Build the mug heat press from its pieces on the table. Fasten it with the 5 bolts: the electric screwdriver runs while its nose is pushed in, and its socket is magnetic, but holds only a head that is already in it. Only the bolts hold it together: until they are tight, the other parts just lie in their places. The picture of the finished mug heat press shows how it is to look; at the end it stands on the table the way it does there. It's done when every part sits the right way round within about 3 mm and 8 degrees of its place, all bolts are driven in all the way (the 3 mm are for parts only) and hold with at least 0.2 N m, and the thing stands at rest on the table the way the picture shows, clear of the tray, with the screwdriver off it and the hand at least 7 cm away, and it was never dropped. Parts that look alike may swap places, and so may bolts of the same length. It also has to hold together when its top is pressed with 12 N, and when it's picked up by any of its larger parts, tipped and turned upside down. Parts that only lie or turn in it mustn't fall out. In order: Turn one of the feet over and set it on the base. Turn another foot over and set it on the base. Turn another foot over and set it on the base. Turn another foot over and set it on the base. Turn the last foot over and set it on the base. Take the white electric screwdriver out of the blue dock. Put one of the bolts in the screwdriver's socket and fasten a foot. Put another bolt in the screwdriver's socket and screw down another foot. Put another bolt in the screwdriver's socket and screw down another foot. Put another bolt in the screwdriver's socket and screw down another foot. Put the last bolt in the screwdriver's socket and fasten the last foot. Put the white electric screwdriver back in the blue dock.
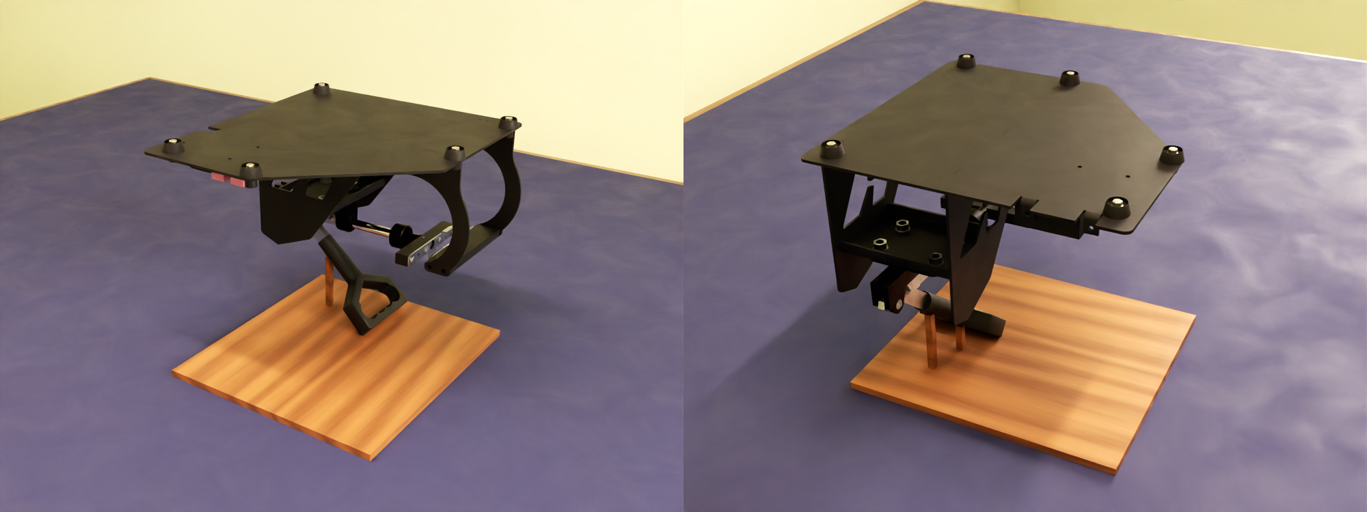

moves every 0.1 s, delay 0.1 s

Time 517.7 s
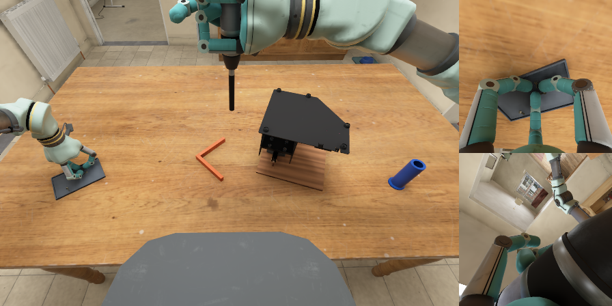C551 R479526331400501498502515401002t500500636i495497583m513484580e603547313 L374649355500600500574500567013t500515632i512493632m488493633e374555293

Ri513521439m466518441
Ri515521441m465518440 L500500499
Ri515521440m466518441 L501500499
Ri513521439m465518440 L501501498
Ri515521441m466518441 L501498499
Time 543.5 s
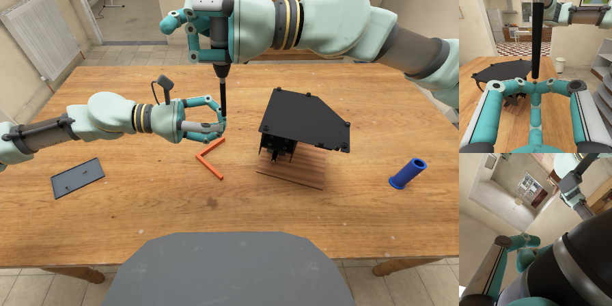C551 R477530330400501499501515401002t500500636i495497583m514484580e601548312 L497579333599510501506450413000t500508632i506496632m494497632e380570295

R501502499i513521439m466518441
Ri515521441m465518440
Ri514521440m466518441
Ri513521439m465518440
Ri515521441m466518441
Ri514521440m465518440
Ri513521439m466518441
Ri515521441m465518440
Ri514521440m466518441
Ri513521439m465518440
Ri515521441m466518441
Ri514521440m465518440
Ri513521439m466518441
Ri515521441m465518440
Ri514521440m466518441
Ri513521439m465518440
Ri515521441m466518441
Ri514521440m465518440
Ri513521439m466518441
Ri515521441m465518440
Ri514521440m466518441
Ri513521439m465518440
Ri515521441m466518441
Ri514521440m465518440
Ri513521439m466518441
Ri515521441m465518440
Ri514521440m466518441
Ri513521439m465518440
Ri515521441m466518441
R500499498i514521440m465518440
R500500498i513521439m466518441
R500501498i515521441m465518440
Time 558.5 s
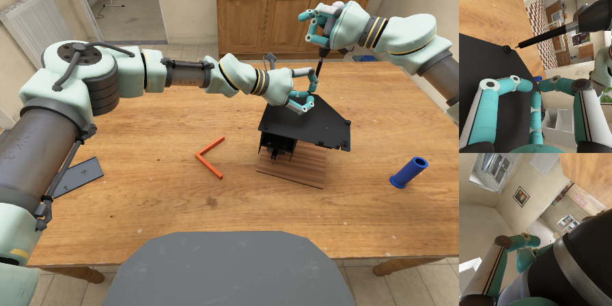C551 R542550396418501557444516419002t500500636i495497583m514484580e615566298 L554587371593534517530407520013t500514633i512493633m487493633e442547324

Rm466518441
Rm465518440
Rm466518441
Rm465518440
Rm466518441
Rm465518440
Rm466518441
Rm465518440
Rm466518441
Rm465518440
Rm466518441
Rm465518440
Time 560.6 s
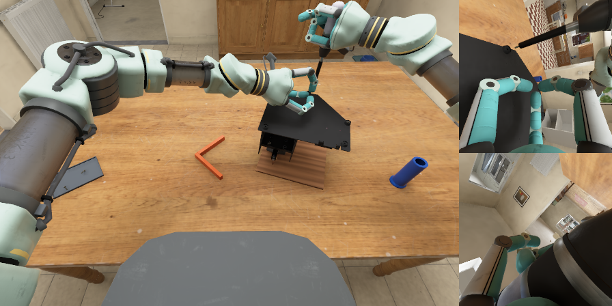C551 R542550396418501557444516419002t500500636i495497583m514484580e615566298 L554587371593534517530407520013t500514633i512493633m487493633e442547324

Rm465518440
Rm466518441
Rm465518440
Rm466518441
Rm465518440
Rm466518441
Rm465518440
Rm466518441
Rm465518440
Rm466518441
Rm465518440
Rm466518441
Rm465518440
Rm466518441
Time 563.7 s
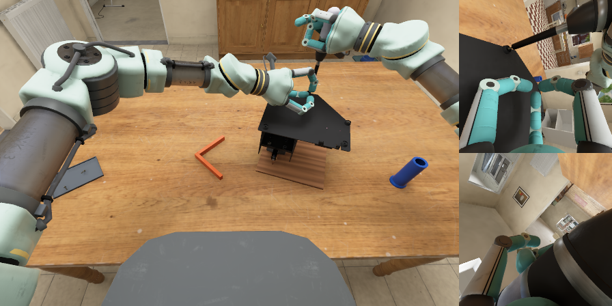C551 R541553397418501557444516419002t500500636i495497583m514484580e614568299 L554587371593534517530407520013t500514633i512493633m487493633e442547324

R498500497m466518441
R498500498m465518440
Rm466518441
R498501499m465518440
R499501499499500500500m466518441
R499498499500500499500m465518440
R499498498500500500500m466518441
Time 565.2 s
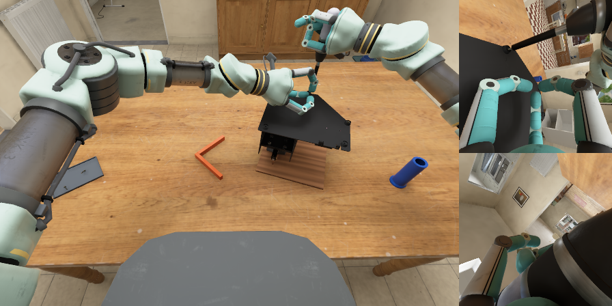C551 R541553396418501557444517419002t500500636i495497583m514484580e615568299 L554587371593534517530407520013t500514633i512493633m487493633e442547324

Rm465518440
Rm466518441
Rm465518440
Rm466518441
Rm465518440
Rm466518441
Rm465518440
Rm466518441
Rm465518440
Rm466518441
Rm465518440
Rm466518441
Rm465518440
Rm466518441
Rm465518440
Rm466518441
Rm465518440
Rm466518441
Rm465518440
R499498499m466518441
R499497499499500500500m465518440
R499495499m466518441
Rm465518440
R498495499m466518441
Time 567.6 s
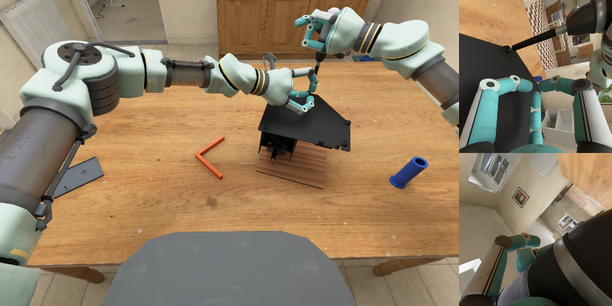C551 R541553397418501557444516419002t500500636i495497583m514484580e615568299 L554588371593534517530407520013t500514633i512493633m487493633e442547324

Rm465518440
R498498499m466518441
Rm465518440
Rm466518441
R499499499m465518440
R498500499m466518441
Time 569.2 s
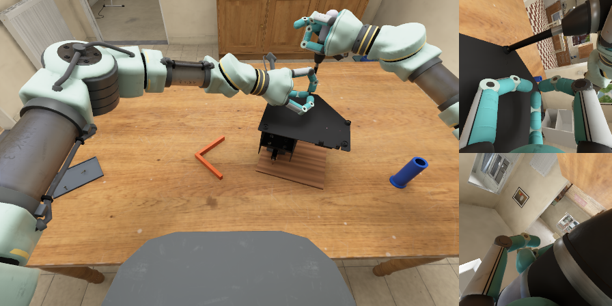C551 R541554397418501557444516419002t500500636i495497583m514484580e614569299 L554587371593534517530407520013t500514633i512493633m487493633e442547324

R499500498m465518440
R499500498m466518441
R499500498m465518440
Rm466518441
R499501499m465518440
R499498499m466518441
Rm465518440
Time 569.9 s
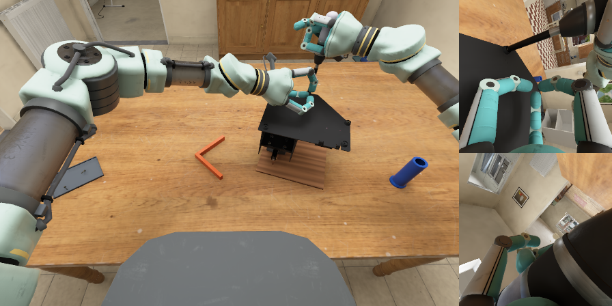C551 R541555397418501557444516419002t500500636i495497583m514484580e614569299 L554587371593534517530407520013t500514633i512493633m487493633e442547324

Rm466518441
Rm465518440
Rm466518441
Rm465518440
Rm466518441
Rm465518440
Rm466518441
Rm465518440
Rm466518441
Rm465518440
Rm466518441
Rm465518440
Rm466518441
Rm465518440
Rm466518441
Rm465518440
Rm466518441
Rm465518440
Rm466518441
Rm465518440
Rm466518441
Rm465518440
Rm466518441
Rm465518440
Rm466518441
Rm465518440
Rm466518441
R498499499m465518440
R498500499m466518441
R497502499m465518440
R497503499m466518441
R497504500m465518440
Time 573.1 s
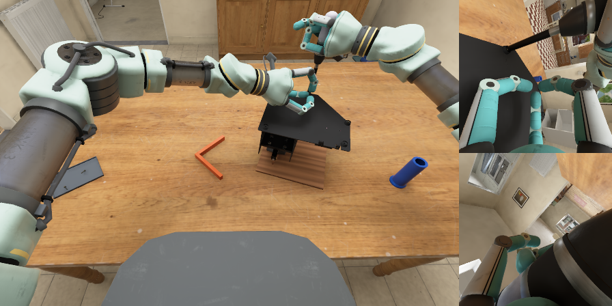C551 R541555397418501557444516419002t500500636i495497583m514484580e614569299 L554587371593534517530407520013t500514633i512493633m487493633e442547325

R497505500m466518441
R497506500m465518440
Rm466518441
R498505499m465518440
Rm466518441
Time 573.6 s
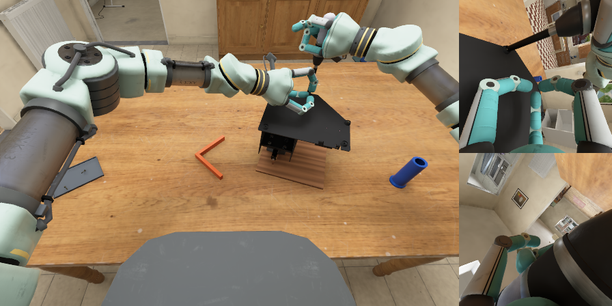C551 R540556398418503557444516419002t500500636i495497583m514484580e614569300 L554587371593534517530407520013t500514633i512493633m487493633e442547325

Rm465518440
Rm466518441
Rm465518440
Rm466518441
R499504499m465518440
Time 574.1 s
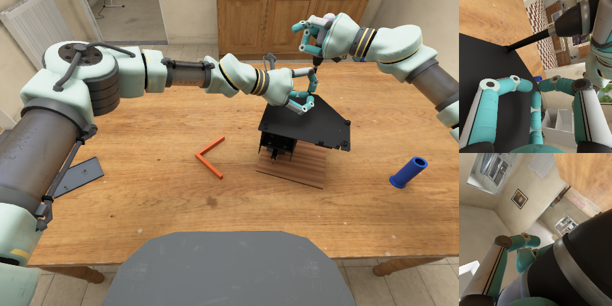C551 R540556398418503557444516418002t500500636i495497583m514484580e614569300 L554587371593534517530407520013t500514633i512493633m487493633e442547325

Rm466518441
Rm465518440
Rm466518441
Rm465518440
R499504499m466518441
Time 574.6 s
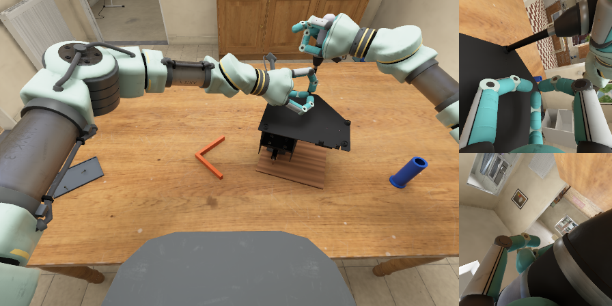C551 R540556398418503557444516418002t500500636i495497583m514484580e614569300 L554587371593534517530407520013t500514633i512493633m487493633e442547325

Rm465518440
Rm466518441
R499504499m465518440
Rm466518441
R499504499m465518440
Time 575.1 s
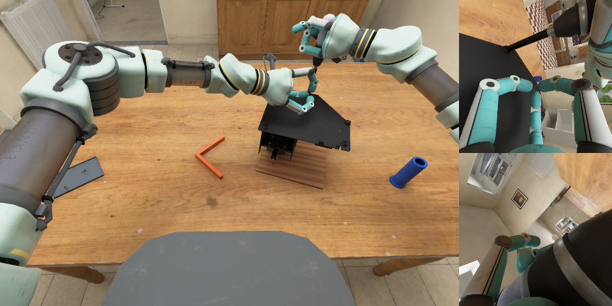C551 R541557398418503557444516419002t500500636i495497582m514484580e614569300 L554587371593534517530407520013t500514633i512493633m487493633e442547325

Rm466518441
R498504499m465518440
R498505499m466518441
Rm465518440
Rm466518441
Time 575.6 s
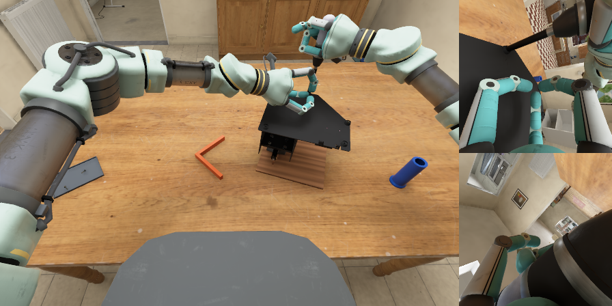C551 R541557398418503557444516419002t500500636i495497583m514484580e614570300 L554587371593534517530407520013t500514633i512493633m487493633e442547325

Rm465518440
Rm466518441
Rm465518440
R499504499m466518441
Rm465518440
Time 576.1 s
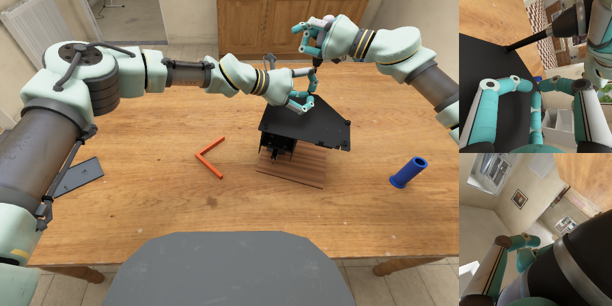C551 R540557398418503557444516418002t500500636i495497583m514484580e614570300 L554587371593534517530407520013t500514633i512493633m487493633e442547325

Rm466518441
Rm465518440
Rm466518441
Rm465518440
Rm466518441
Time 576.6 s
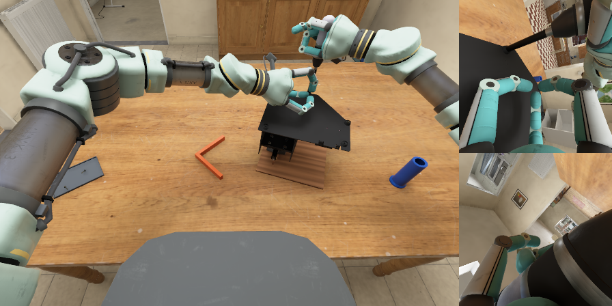C551 R541557398418503557444516418002t500500636i495497583m514484580e614570300 L554587371593534517530407520013t500514633i512493633m487493633e442547325

Rm465518440
Rm466518441
Rm465518440
Rm466518441
Rm465518440
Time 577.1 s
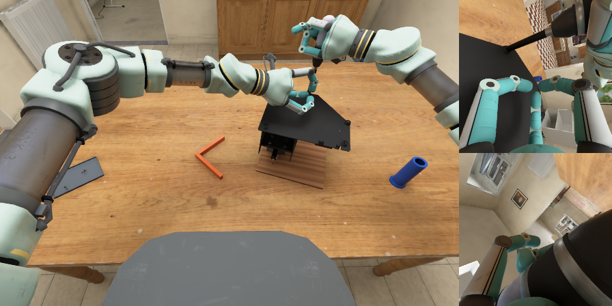C551 R540557398418503557445516418002t500500636i495497583m514484580e614570300 L554587371593534517530407520013t500514633i512493633m487493633e442547325

Rm466518441
Rm465518440
Rm466518441
Rm465518440
Rm466518441
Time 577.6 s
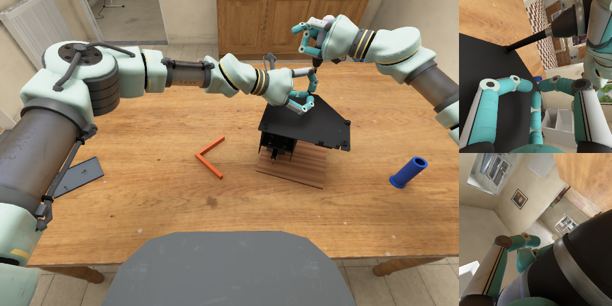C551 R540557398418503557444516418002t500500636i495497583m514484580e614570300 L554587371593534517530407520013t500514633i512493633m487493633e442547325

Rm465518440
Rm466518441
Rm465518440
Rm466518441
Rm465518440
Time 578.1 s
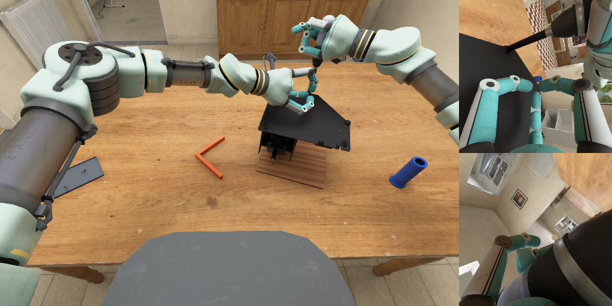C551 R540557398418503557444516418002t500500636i495497583m514484580e614570300 L554587371593534517530407520013t500514633i512493633m487493633e442547325

Rm466518441
Rm465518440
Rm466518441
Rm465518440
Rm466518441
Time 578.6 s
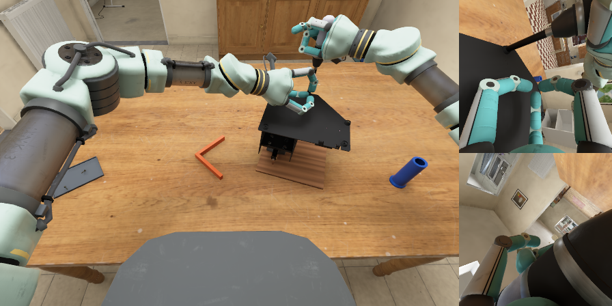C551 R540557398418503557444516418002t500500636i495497583m514484580e614570300 L554587371593534517530407520013t500514633i512493633m487493633e442547325

Rm465518440
Rm466518441
Rm465518440
Rm466518441
Rm465518440
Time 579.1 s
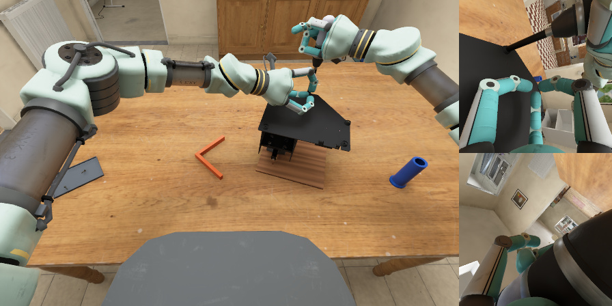C551 R541557398418503557444516418002t500500636i495497583m514484580e614570300 L554587371593534517530407520013t500514633i512493633m487493633e442547325

Rm466518441
Rm465518440
Rm466518441
Rm465518440
Rm466518441
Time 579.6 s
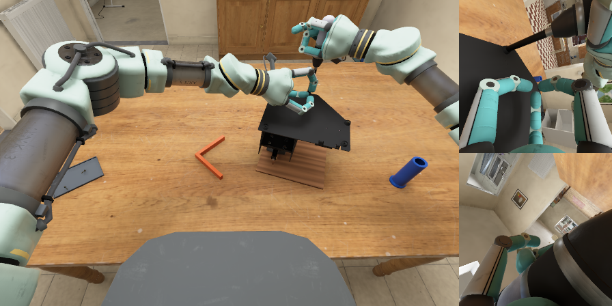C551 R541557398418503557444516418002t500500636i495497583m514484580e614570300 L554587371593534517530407520013t500514633i512493633m487493633e442547325

Rm465518440
Rm466518441
Rm465518440
Rm466518441
Rm465518440
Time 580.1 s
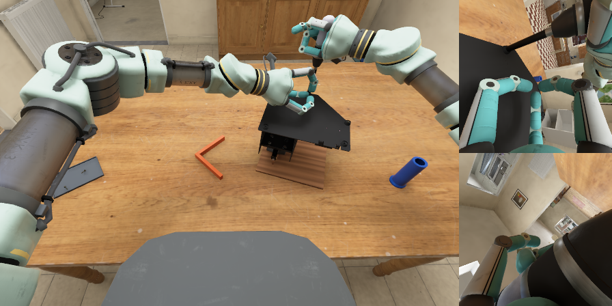C551 R541557398418503557444516418002t500500636i495497583m514484580e614570300 L554587371593534517530407520013t500514633i512493633m487493633e442547325

Rm466518441
Rm465518440
Rm466518441
Rm465518440
Rm466518441
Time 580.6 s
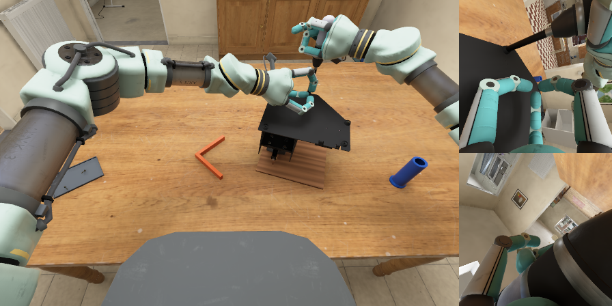C551 R541557398418503557444516418002t500500636i495497583m514484580e614570300 L554587371593534517530407520013t500514633i512493633m487493633e442547325

Rm465518440
Rm466518441
Rm465518440
Rm466518441
Rm465518440
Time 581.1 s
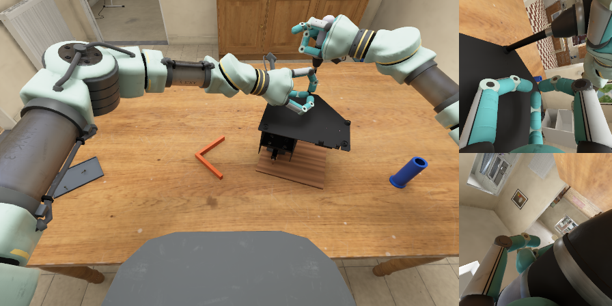C551 R541557398418503557444516418002t500500636i495497583m514484580e614570300 L554587371593534517530407520013t500514633i512493633m487493633e442547325

Rm466518441
Rm465518440
Rm466518441
Rm465518440
Rm466518441
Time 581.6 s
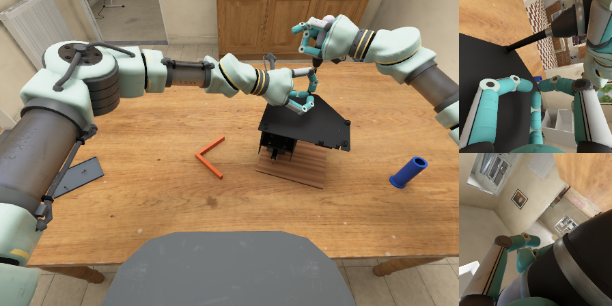C551 R541557398418503557444516418002t500500636i495497583m514484580e614570300 L554587371593534517530407520013t500514633i512493633m487493633e442547325

Rm465518440
Rm466518441
Rm465518440
Rm466518441
Rm465518440
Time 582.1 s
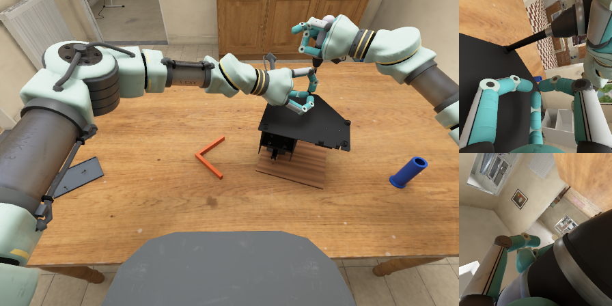C551 R541557398418503557444516418002t500500636i495497583m514484580e614570300 L554587371593534517530407520013t500514633i512493633m487493633e442547325

Rm466518441
Rm465518440
Rm466518441
Rm465518440
Rm466518441
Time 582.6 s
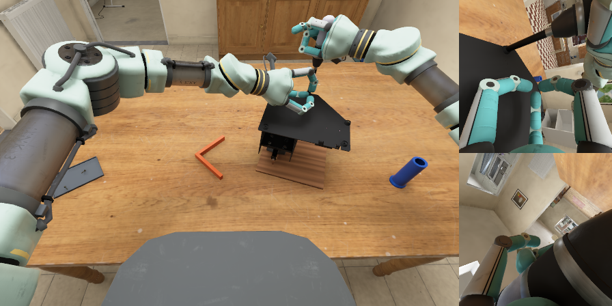C551 R541557398418503557444516418002t500500636i495497583m514484580e614570300 L554587371593534517530407520013t500514633i512493633m487493633e442547325

Rm465518440
Rm466518441
Rm465518440
Rm466518441
Rm465518440
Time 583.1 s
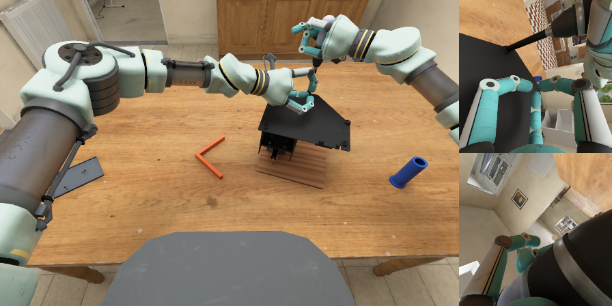C551 R541557398418503557444516418002t500500636i495497583m514484580e614570300 L554587371593534517530407520013t500514633i512493633m487493633e442547325

Rm466518441
Rm465518440
Rm466518441
Rm465518440
Rm466518441
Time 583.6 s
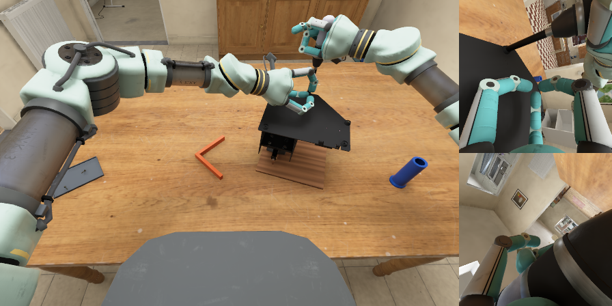C551 R541557398418503557444516418002t500500636i495497583m514484580e614570300 L554587371593534517530407520013t500514633i512493633m487493633e442547325

Rm465518440
Rm466518441
Rm465518440
Rm466518441
Rm465518440
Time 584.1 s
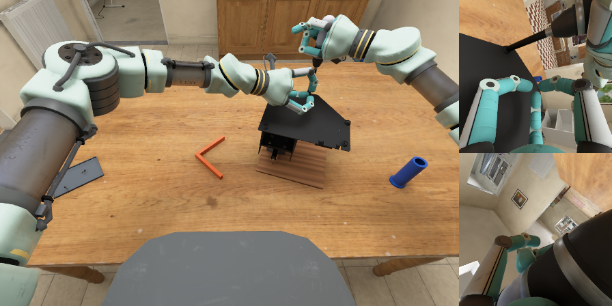C551 R541557398418503557444516418002t500500636i495497583m514484580e614570300 L554587371593534517530407520013t500514633i512493633m487493633e442547325

Rm466518441
Rm465518440
Rm466518441
Rm465518440
Rm466518441
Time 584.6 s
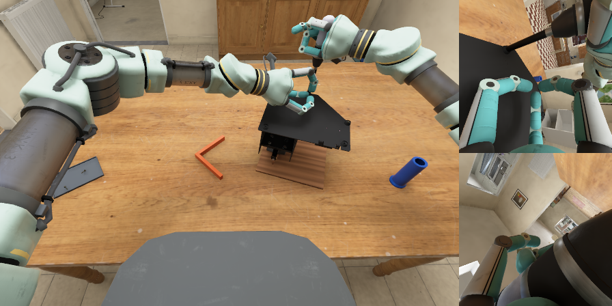C551 R541557398418503557444516418002t500500636i495497583m514484580e614570300 L554587371593534517530407520013t500514633i512493633m487493633e442547325

Rm465518440
Rm466518441 L497498499
R498501499m465518440 L495498499
R498498499m466518441 L490496497
R498495498m465518440 L484495496
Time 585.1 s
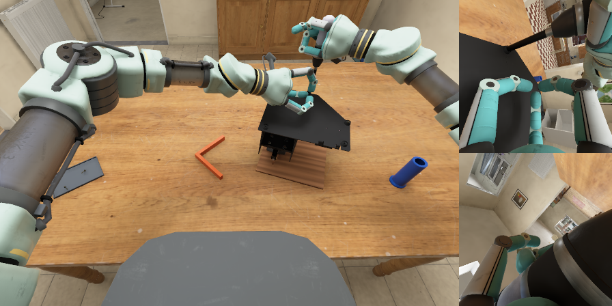C551 R540557398418503557444516418002t500500636i495497583m514484580e614570300 L554587371593534517530407520013t500514633i512493633m487493633e442547325

R498492498m466518441 L474496494500500501500
R496489496m465518440 L463499493501500503500
R493484492m466518441 L453503491501501505500
R488478486501498501500m464518440 L444507490502502507500
R480476477501497500500m466518441 L438509488502502509500
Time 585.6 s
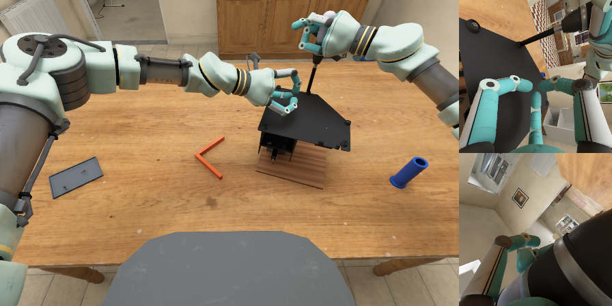C551 R542558397417502556445516418002t500500636i495497583m514484580e617573300 L544592369591537518534408520013t500514633i512493633m487493633e434548323

R474478470500495500500m464518440 L434511488502502511500
R468477464500492500500m466518441 L434515488502503513500
R463477458500490500500m464518440 L433518489502503514500
R459477453500487499500m466518441 L433520491502504515500
R456479449500486499500m464518440 L433520492502504516500e475477485
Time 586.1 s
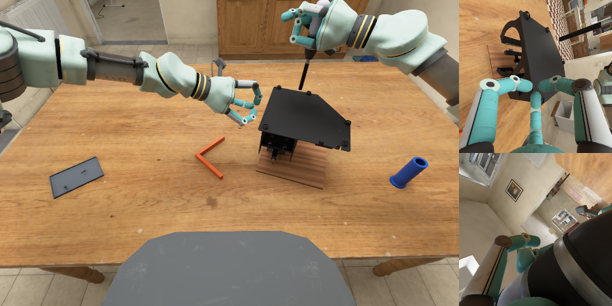C551 R528545384413500549452515414002t500500636i495497583m514484580e617564298 L514594365585551516549414515013t500514633i512493633m487493633e413536318

R455479448500484499500m466518441 L433520492502504517500
R454479448500484499500m464518440 L433520492503504518500
R453478447500483499500m466518441 L431520491502505518500
R453478446500483499500m464518440 L429520492502505518500e479489484
R454477446500483499500m466518441 L428519492501506518500e476496484
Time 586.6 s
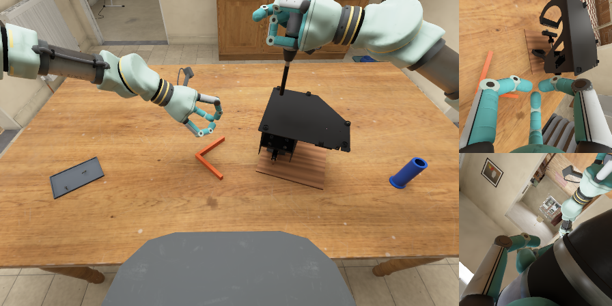C551 R509538363404501529472516405002t500500636i495497583m514484580e616560300 L487604362571569513568428509013t500514633i512493633m487493633e403527311

R455478446500484499500m464518440 L428518492501506519500e474503484
R455478448500485499500m466518441 L430516491501506519500e474505484
R456479449500486500500m464518440 L432516490501506519500e474509484
R459478451500488500500m466518441 L433517490501507519500e475512485
R463478454500490500500m464518440 L433518490501507519500e475516485
